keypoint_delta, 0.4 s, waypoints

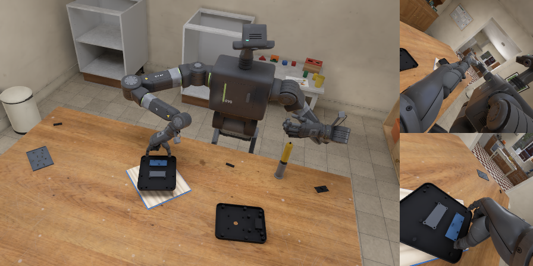R -126 1010 1019, 0 100 0, -100 0 -5, 61, tips 15 -5 124, 15 98 125, 6 43 74, -10 40 66, -21 39 59. L 457 779 1066, -62 0 79, 79 0 62, 0, tips 65 -96 80, 23 -80 105, 4 -84 111, -13 -78 106, -32 -68 91. Base. Camera 1126, 5 65 76, 100 -7 0

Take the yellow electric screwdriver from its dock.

R500500499496500501505500501t500500500i500500500m500500500r500500500l500500500 L500520502500500500500500500t500500500i500499500m500500500r500501500l500500500 B500500500
